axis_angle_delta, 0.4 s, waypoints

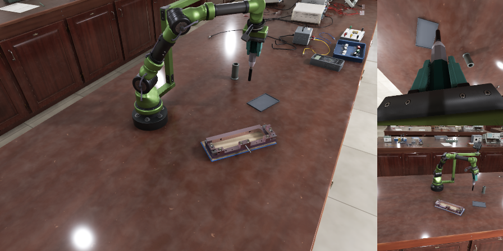R 353 343 1055, -3 26 -96, -99 -11 0, 34. Camera 727 -774 1572, -42 65 -63, 85 53 -2

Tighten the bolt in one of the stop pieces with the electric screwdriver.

position: 10.7 -10.6 -2.8; rotation: -0.71 0.16 -0.68 0.7; gripper: 0.0
